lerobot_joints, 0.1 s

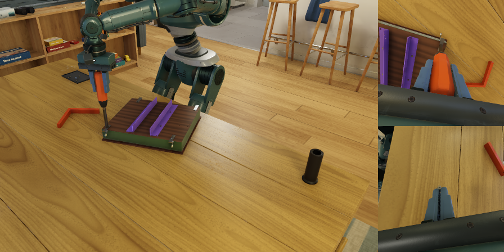R joints 56 85 -89 126 -84 33 -88, 332 -233 87, 21 59 -78, 86 27 43, 2. L joints 103 18 -117 54 -66 79 -121, 609 173 208, 1 0 -100, 47 -88 0, 30. Torso joints 390. Base. Camera 1159 1033 661, -65 -55 -52, -65 76 0
{"right_j1.pos": 55.9, "right_j2.pos": 85.2, "right_j3.pos": -88.9, "right_j4.pos": 125.9, "right_j5.pos": -84.0, "right_j6.pos": 33.1, "right_j7.pos": -88.2, "right_grip.pos": 2, "left_j1.pos": 103.0, "left_j2.pos": 18.1, "left_j3.pos": -117.5, "left_j4.pos": 54.2, "left_j5.pos": -66.2, "left_j6.pos": 78.9, "left_j7.pos": -121.1, "left_grip.pos": 28, "t1.pos": 390.4, "forward.pos": 0.0, "left.pos": 0.0, "turn_left.pos": 0.0}

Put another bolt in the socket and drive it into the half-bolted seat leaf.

{"right_j1.pos": 51.9, "right_j2.pos": 84.3, "right_j3.pos": -89.5, "right_j4.pos": 128.6, "right_j5.pos": -72.0, "right_j6.pos": 21.1, "right_j7.pos": -86.6, "right_grip.pos": 0, "left_j1.pos": 102.6, "left_j2.pos": 18.1, "left_j3.pos": -117.6, "left_j4.pos": 54.1, "left_j5.pos": -66.2, "left_j6.pos": 78.6, "left_j7.pos": -121.2, "left_grip.pos": 1, "t1.pos": 390.2, "forward.pos": 0.0, "left.pos": 0.1, "turn_left.pos": 0.0}
